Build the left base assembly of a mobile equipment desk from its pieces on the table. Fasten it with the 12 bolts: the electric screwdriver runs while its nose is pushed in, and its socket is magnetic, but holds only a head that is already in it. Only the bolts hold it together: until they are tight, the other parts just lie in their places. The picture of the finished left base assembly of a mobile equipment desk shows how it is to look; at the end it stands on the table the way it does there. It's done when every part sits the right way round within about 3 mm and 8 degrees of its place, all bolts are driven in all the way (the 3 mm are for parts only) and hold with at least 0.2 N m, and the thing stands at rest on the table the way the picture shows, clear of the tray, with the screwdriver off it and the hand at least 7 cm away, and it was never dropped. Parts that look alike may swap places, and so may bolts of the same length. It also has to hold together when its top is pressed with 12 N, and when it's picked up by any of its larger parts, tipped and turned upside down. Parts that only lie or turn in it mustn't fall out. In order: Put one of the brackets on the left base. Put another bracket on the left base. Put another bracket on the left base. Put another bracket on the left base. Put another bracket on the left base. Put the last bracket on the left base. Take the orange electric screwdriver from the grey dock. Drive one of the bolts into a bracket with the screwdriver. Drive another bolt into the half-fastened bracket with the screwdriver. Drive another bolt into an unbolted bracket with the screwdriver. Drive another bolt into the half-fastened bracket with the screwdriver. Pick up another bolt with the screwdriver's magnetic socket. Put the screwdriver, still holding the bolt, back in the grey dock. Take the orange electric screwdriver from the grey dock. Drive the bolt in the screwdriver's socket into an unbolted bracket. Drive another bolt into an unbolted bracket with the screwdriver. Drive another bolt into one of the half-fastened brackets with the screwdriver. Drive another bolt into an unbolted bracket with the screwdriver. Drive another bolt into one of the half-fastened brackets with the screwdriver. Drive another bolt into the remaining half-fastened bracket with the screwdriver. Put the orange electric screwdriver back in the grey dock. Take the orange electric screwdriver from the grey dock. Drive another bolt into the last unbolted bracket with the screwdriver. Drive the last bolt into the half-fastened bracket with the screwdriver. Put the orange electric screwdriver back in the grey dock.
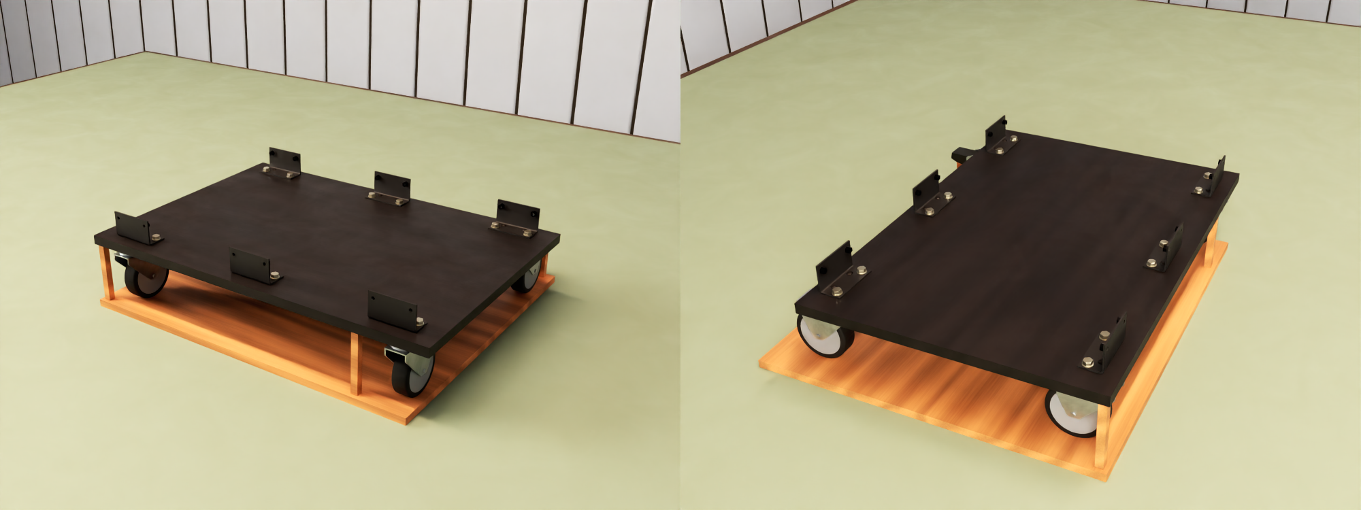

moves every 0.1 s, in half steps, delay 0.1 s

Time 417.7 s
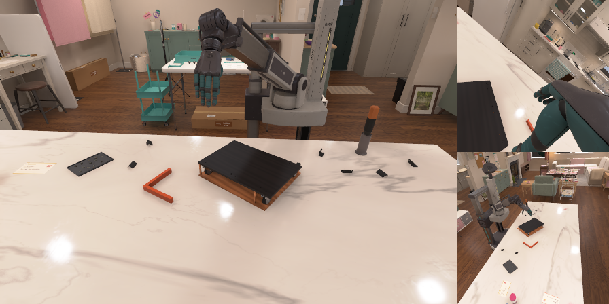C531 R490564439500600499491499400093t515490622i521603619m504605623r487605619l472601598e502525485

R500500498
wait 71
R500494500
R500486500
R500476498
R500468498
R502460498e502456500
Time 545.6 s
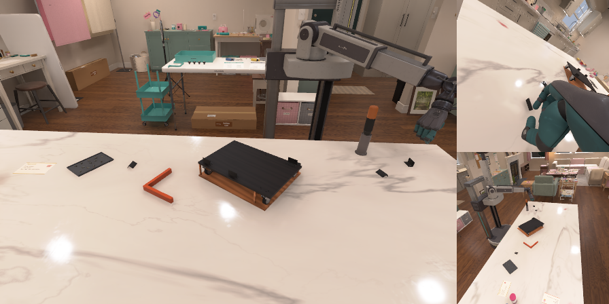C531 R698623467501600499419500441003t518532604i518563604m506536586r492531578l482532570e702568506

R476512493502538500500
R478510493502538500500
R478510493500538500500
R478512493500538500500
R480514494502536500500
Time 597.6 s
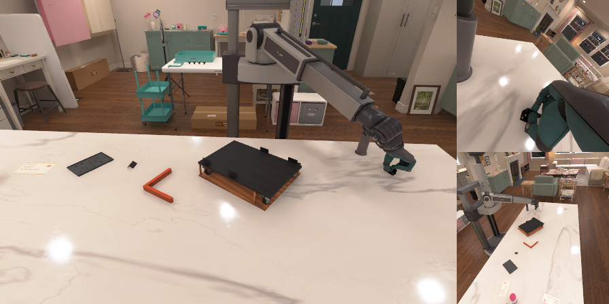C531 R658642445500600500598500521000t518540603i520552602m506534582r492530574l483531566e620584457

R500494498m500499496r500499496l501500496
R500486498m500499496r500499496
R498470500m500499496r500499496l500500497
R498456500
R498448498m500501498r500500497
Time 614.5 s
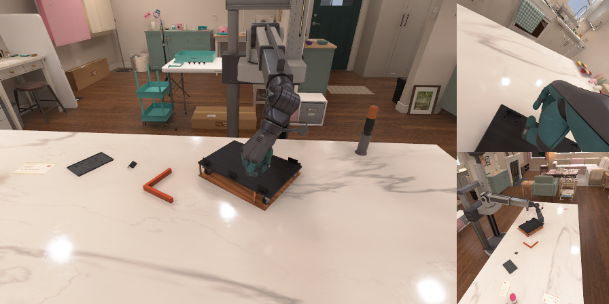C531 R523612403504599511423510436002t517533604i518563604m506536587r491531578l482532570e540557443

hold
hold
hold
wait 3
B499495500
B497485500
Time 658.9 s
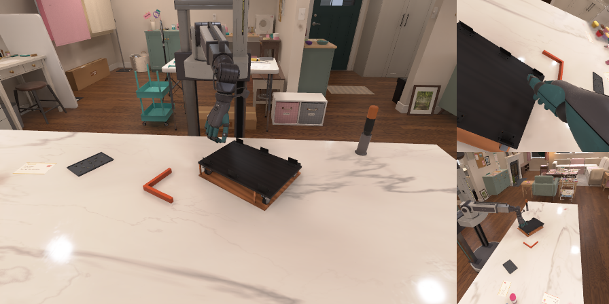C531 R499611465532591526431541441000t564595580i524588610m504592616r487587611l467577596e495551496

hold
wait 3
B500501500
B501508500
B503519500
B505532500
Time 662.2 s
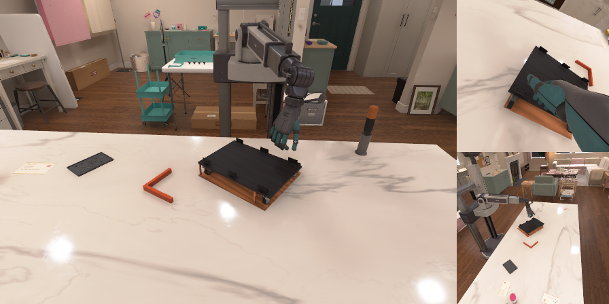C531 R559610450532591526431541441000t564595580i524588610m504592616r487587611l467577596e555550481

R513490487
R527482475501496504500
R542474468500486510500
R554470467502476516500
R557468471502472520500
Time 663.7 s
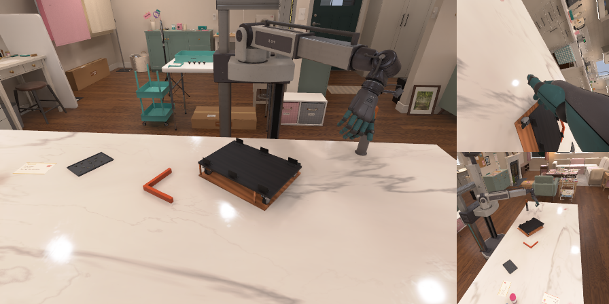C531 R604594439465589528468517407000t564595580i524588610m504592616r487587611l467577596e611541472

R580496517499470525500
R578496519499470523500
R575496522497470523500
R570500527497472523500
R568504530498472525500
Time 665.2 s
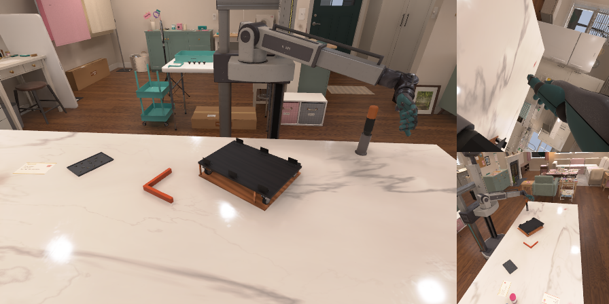C531 R654600465415539464541507409000t564595580i524588610m504592616r487587611l467577596e662568518

R506528544493484516500
R499528539496490509500
R495524532
R493518524
R493510516
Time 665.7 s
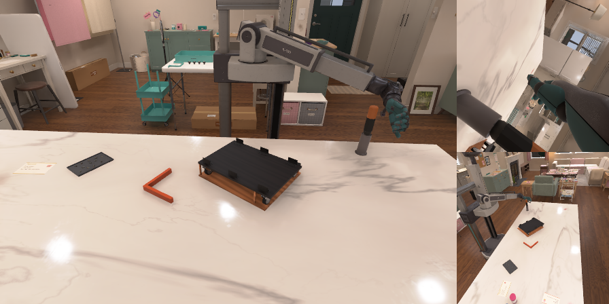C531 R656607476416528453551507414000t564595580i524588610m504592616r487587611l467577596e661580533

R496504509
hold
hold
R497498497
hold
hold
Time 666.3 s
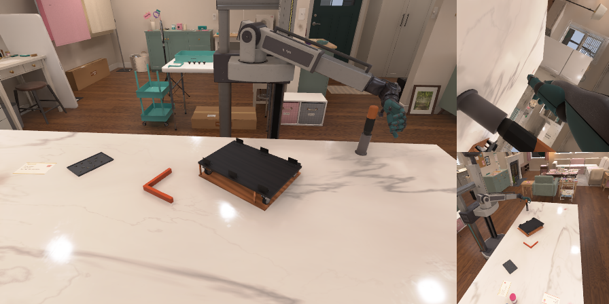C531 R655608478416528453550508414000t564595580i524588610m504592616r487587611l467577596e660581536

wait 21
R494500499500502500500
R486498501500508502500
R474498504500516502500
R458498503500526500500
R448500506500530500500
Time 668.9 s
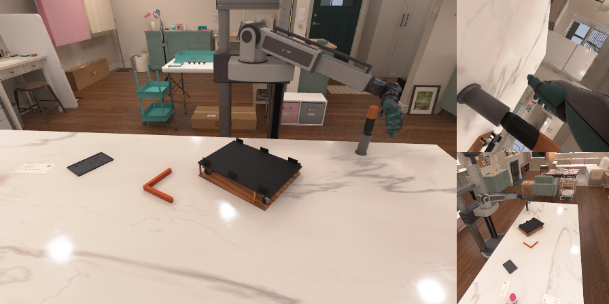C531 R649608479411527463540508409000t564595580i524588610m504592616r487587611l467577596e660581534

R445498509500528502500
R447498510500520502500
R458500512
R468500511
R477500509
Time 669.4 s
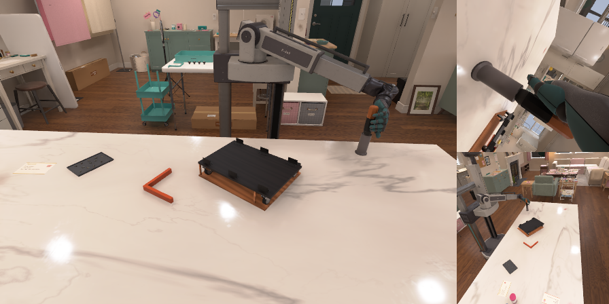C531 R638608483407527476527508404000t564595580i524588610m504592616r487587611l467577596e655581532

R483500506
R490500502
R494500501
hold
Rt501500501
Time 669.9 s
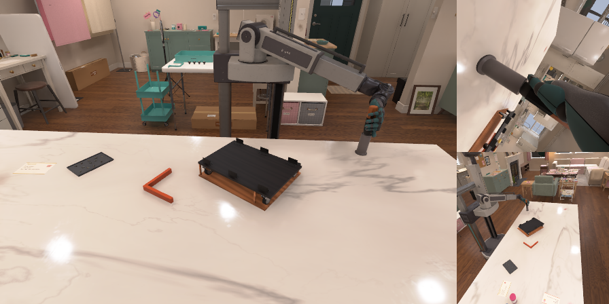C531 R635608484407527476527508404000t564596579i524588610m504592616r487587611l467577596e652581534

hold
hold
Ri500496500m500495499r500495500l501496500
Ri499485497m500484497r501484497l502487498
Ri499485497m500484497r501484497l502487497
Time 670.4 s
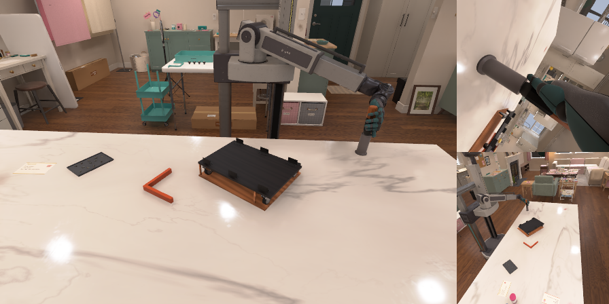C531 R635608484407527476527508404000t565596580i523586610m504589616r487584611l468575596e652581534

Ri499485496m500484495r501485495l502488496
Ri500494498m500485494r501486494l500501500
Ri500502501m500486493r501487493
Rm501486492r500487492
Rm501488491r500488491
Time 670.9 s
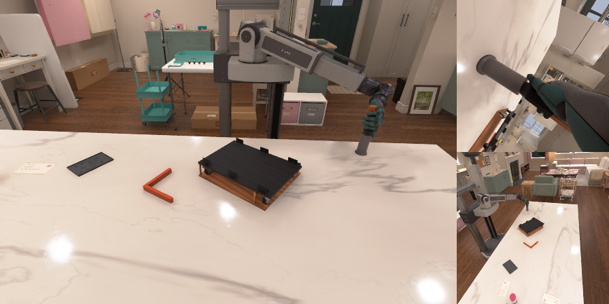C531 R635608484407527477526508404000t565596580i523574607m504564607r488559602l469566594e652581534

Ri500497499m500491493r500499499l500498499
Rm500498499r500499499l500497499
Ri500495498m500498498r500498498l500497499
Ri500494498m500497497r500497497l501496499
Ri500493497m500496496r501497497l501496498
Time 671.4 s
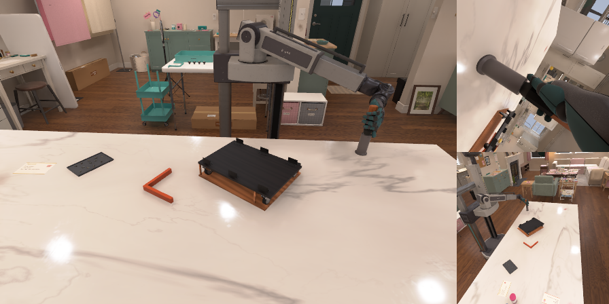C531 R635608484407527477526508404000t565596579i523572606m505557603r488553597l469564594e652581534

Ri499493496m500495495r501496496l501496498
Ri499493496l500496498
Rm500496496r500497496
Ri500495497m499496495r500497496l500498499
Ri500495497r500497496l500498499
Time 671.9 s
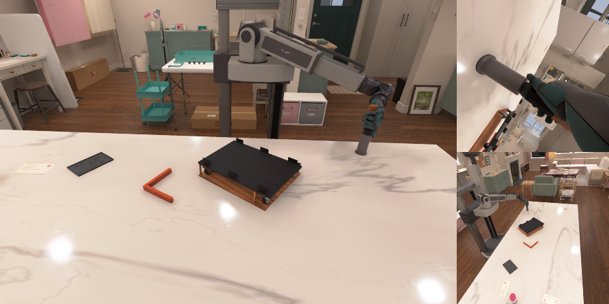C531 R635608484407527477526508404000t566596579i522565603m506553599r488548592l470558591e652580533

Ri499495497m499496495r500497496
Ri499495497m500497495r500497496l501498499
Rm500497495r500498496l501498499
Ri500495497m500497495r500498496
Rm500497495r500498496l500498499
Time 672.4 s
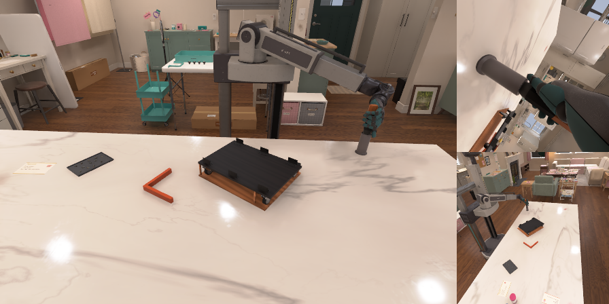C531 R635608484406527477526508404000t565596579i522562601m505549594r489545587l471555589e652581533

Ri500496497m500497495r500498496l500498499
Ri500496497m500497495r500498496
Ri500496497m500497495r500498496l500498499
Ri500496496l500498499
Rm500497495r500498496
Ri500496496l500498498
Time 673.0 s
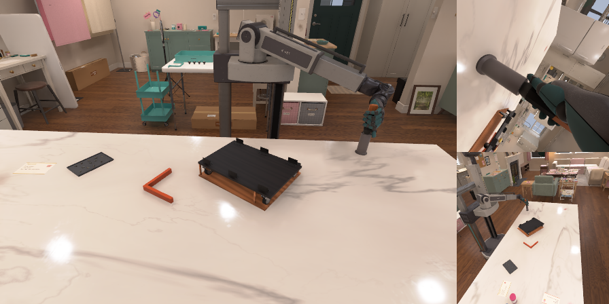C531 R635608484406527477526508404000t565596579i522560599m505547592r489543585l471553588e652581533

R497500497502498500500t499499501r500498496
R496500493506498501500m500497495l501498498
R496502491508498500500i500496496r500498496
R493502489508498500500l500498498
R493502489508498500500
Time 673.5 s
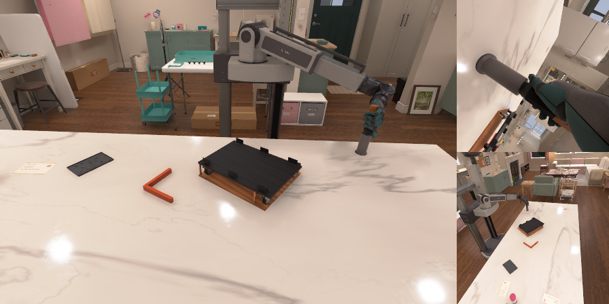C531 R634608482406528478526511404000t562598578i522559598m505546591r489542584l471550586e651580532

R493500487507498503500i500496496m500497495r500498496l500498498
R494498491
R495494495i500496496m500498495r500498496l501498498
R495486497m500498495
R495476497i500496496r500498496l500498498
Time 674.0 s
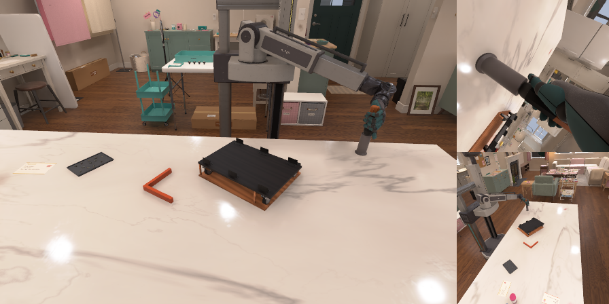C531 R634608481407528478527516405000t564597578i522556596m505544589r489541583l472547583e651578530

R498466498m500498495
R500460500m500498495r500498496l500499498
R498452498i499496496m500498495l500499498
R495444497m500498495r500498495l500499498
R493438497l500499498
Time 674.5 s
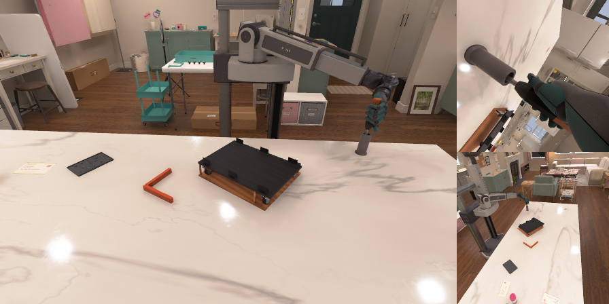C531 R633599480406527478527516405000t565596578i522555596m505543588r489539582l472545580e650571530

R496434499i500496496m500498495l500499498
R498442500l500499498
R500452500m500498495l500499498
R500466500m500498494
R500482500i501497496l500499498
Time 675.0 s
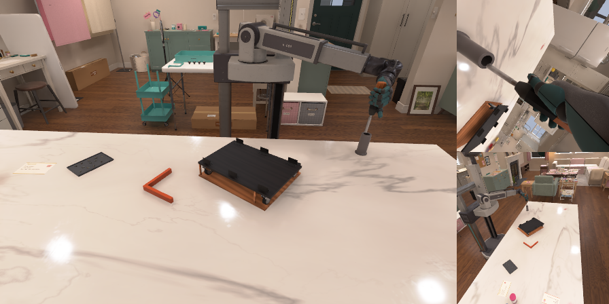C531 R633583481406528478527516405000t565596578i521553595m505542588r489539582l472544577e649558530

R500490498
Rm500498494r500499495
Ri501497496l500499498
hold
Rr500499495
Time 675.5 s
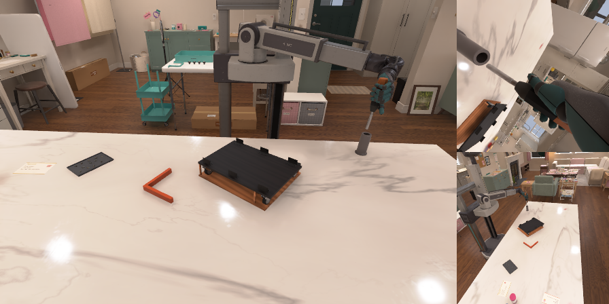C531 R633581481406527478527516405000t565597578i521553594m505541587r489538581l472543576e650556530

R500500498502500498500i501497496
hold
R498498498r500499495
hold
Rm500498494
hold
Ri501497496
hold
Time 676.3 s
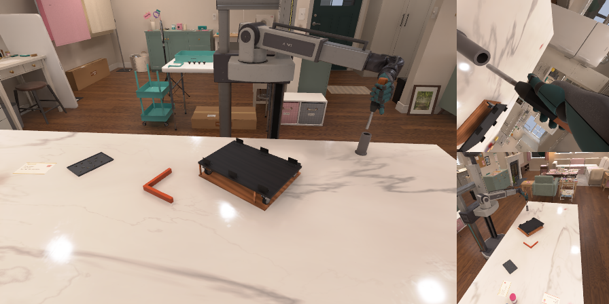C531 R633581481406528478527516405000t565597578i521552594m505541587r489538581l472543576e650555530

Rr500499495
hold
hold
Ri501497496
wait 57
B500499500
B501493500
B503483500
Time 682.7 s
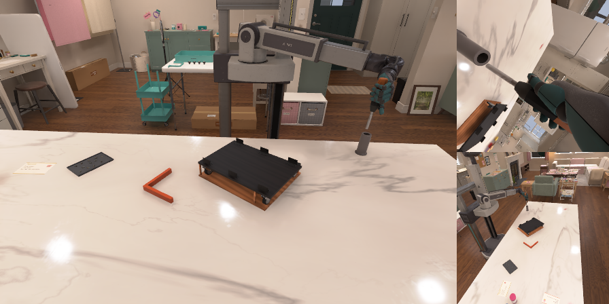C531 R633581481406528478527516405000t565596578i521552594m505541587r489538581l472543576e650555530

B505473500
B506464500
Ri501497496 B507456501
B508449501
B509443500
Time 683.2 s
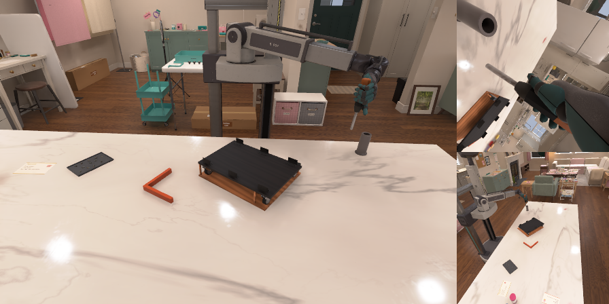C531 R614581480406528478527516405000t565596578i521552594m505541586r489538581l472543576e633555529

Rr500499495 B510437500
Rm500498494 B511433501
B511432501
Rl500499498 B511433501
Ri500497496 B510435501
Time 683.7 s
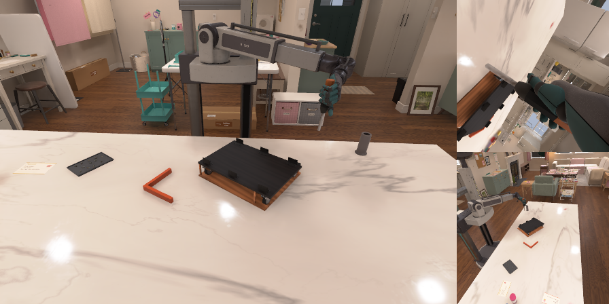C531 R579581477407528478527516405000t566596578i521552593m505540586r489537581l472543576e599555527

Rr500499495 B510438500
B509442500
B508449501
Rm500498494r500499495 B507457501
Ri500497496 B506465500
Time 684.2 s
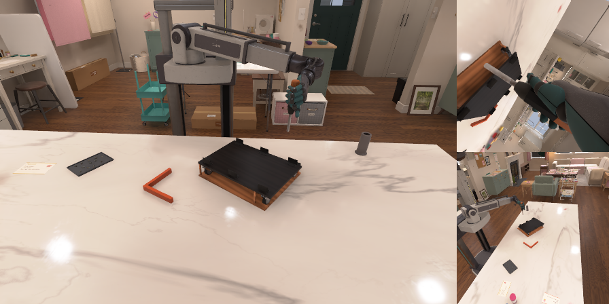C531 R548581475407528478528516405000t567596578i522551593m505540586r489537580l472542576e567556525

B504474500
B502484500
Ri500497496
hold
hold
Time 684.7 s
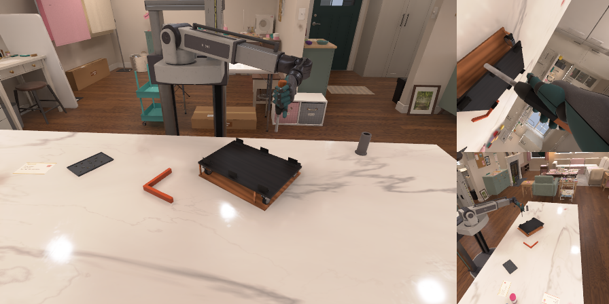C531 R539581474407528478528516405000t567596578i522550593m505539586r489537580l472542575e555556524

hold
hold
Ri500497496m500498494
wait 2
Rr500499495
hold
